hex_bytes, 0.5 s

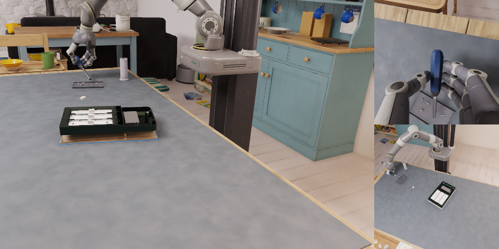R -543 399 1810, -29 94 17, 78 13 61, 21, tips 0 -24 175, 30 20 178, 0 20 178, -30 20 178. Base. Camera 490, 2 37 93, 100 -5 0

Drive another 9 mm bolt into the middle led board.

8498A98B47E58558A6F5C800800800800800800800800800800800800800800800
